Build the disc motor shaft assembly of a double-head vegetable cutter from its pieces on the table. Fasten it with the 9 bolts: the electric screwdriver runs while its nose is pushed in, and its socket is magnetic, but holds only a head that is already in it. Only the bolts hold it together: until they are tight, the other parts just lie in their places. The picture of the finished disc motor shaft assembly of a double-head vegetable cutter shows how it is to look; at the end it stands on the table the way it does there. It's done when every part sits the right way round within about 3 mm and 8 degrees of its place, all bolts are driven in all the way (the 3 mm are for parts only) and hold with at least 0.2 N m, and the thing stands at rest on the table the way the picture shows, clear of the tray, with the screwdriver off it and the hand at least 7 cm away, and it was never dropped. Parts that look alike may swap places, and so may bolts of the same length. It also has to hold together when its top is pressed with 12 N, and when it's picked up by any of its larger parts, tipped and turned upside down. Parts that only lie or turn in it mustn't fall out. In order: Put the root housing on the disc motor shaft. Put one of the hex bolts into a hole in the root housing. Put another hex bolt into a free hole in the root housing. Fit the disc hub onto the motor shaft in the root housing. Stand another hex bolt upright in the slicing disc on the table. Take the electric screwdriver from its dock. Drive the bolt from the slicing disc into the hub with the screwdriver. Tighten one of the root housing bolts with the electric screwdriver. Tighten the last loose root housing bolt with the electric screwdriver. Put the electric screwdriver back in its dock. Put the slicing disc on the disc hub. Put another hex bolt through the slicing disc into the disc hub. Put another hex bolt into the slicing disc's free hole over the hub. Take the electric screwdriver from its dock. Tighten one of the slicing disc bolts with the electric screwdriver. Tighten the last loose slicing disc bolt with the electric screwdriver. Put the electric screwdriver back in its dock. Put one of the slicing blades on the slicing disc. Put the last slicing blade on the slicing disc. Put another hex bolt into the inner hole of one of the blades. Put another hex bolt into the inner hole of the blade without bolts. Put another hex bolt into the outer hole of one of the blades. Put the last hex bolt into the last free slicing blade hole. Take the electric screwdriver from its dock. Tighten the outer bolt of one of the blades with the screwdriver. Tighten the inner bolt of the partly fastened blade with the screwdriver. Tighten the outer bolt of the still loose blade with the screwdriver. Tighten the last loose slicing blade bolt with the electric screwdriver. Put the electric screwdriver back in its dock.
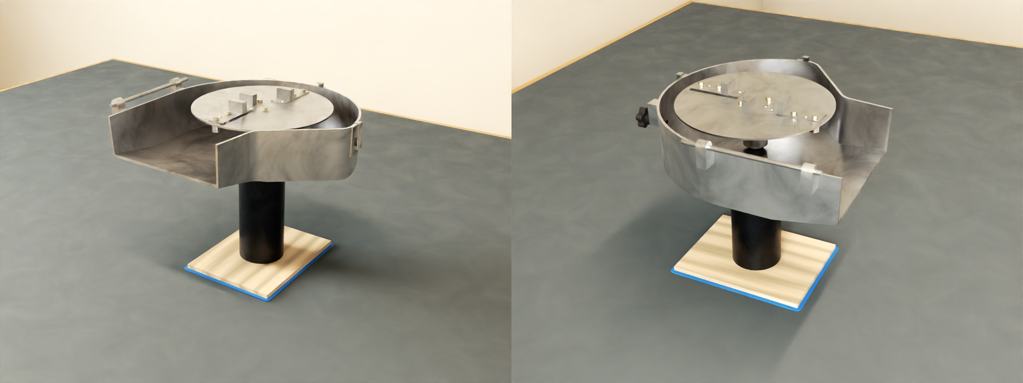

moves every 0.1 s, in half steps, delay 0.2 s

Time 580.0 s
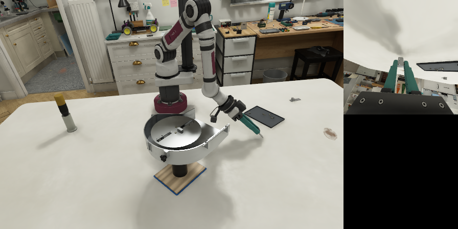C534 R570649426574564480518510598017

R498514500505504487500
R500514500501502494515
R500508500
hold
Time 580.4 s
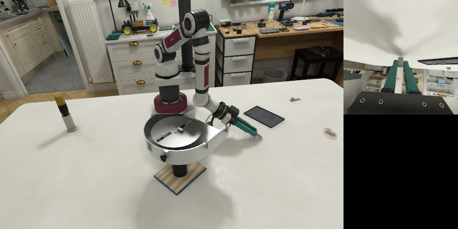C534 R569651426582553479525500597017

hold
hold
hold
hold
hold
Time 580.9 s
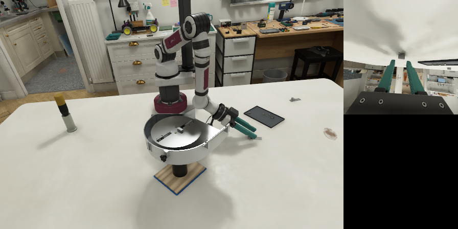C534 R569652426583552479525500597032

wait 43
R500494500500502502500
R500480498502502502500
R500480496509510507500
R501494494518522514500
R501502492525532521500
R497504490527540525500
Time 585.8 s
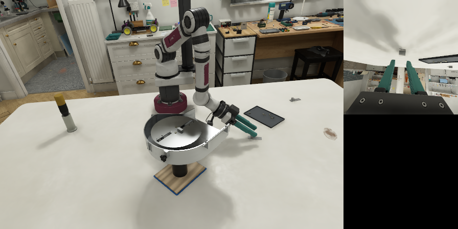C534 R569649426580555477529498596032

R495500491529546525500
R497496494529548523500
R496496498529548521500
R494496503529548521500
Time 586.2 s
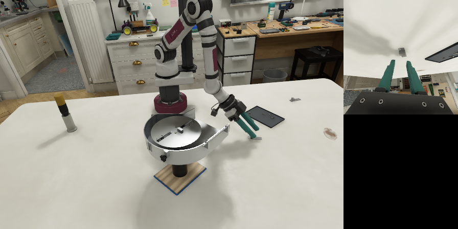C534 R569649424562573470556486582032

R494496503528548519504
R496498500528548517500
R494500501528550517508
R492500503528550519500
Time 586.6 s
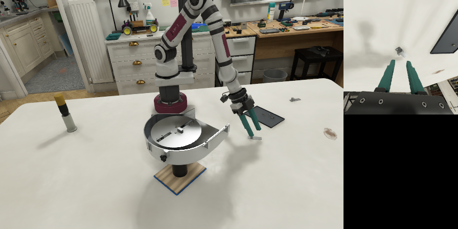C534 R568648425538587469584482552032

R494498505528550517504
R497496508528548517500
R497494510528546515504
R497490510523542511500
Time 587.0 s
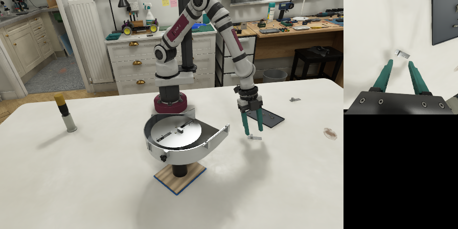C534 R567647426516596478598486513044

R499492508519532510500
R499498506515522506500
R498502504508514503500
hold
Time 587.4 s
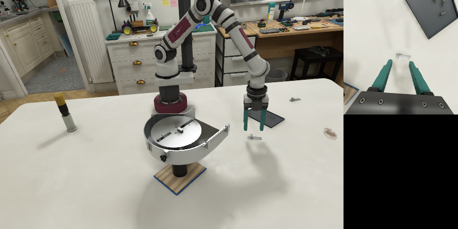C534 R568645428502600493598497480048

hold
hold
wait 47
R500500500500500500474
R498510500
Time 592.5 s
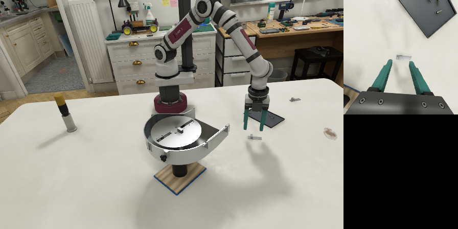C534 R568645429501600497597499474048

R498524500
R498534500500502500500
R500538500
R500534500
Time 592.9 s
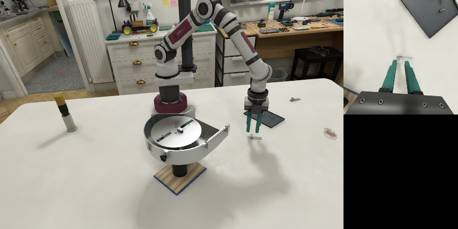C534 R567648429500600497597499474022

R500524498
R500512498
hold
hold
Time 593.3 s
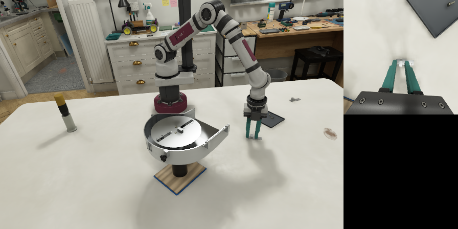C534 R567655428500600497596499474022

R500500502500500500478
hold
R500500500
hold
hold
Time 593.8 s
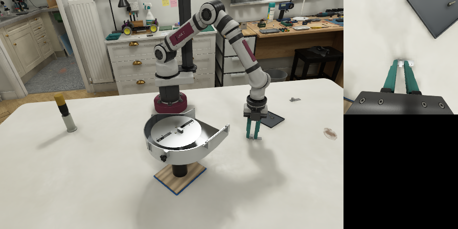C534 R567655429500600497596499474011

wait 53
R498496500
R494480497500496500500
R487462491500490502500
R472446481498478502500
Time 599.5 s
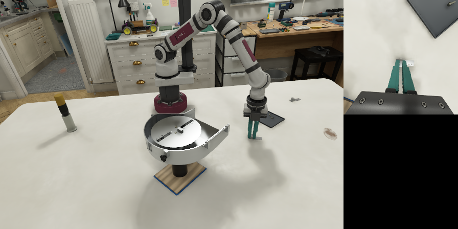C534 R567655429501600497596499474007

R458432471498468502500
R450424466498466502500
R445420462498466502500
R439420463498466502500
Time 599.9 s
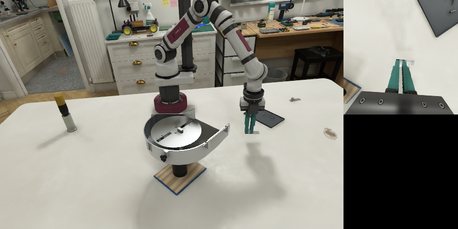C534 R561643425501600496599499489007

R437424463498468500500
R433424463496468500500
R427424464496468502500
R423426465498470502500
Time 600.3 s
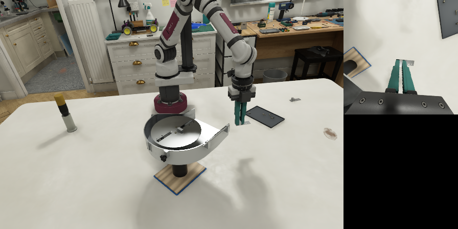C534 R547626417503600495599498514007

R423432463500470502500
R421444457500468502500
R416456451502468504500
R410470450502468504500
